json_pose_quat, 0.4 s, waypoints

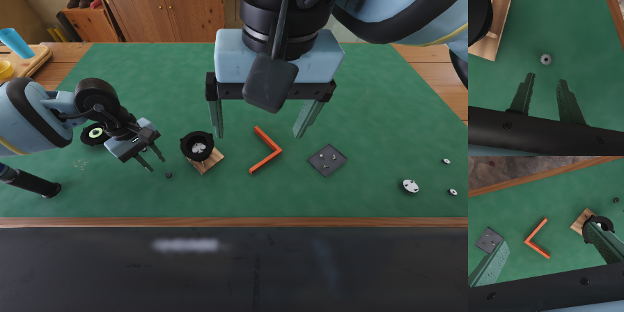R 363 -38 288, -1 0 -100, 0 100 0, 110. L 432 233 53, -17 -20 -97, -77 64 0, 31. Head 0 59. Camera 198 0 484, 51 0 -86, 0 -100 0
{"right": {"position": [0.363, -0.038, 0.288], "rotation": [0.004, 0.002, -1.000, -0.001], "gripper": 0.110}, "left": {"position": [0.432, 0.233, 0.053], "rotation": [0.119, 0.419, -0.899, 0.054], "gripper": 0.031}, "head": [0.000, 1.034]}

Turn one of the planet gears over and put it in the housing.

{"left": {"position": [0.419, 0.212, 0.037], "rotation": [0.176, 0.573, -0.789, 0.139]}}
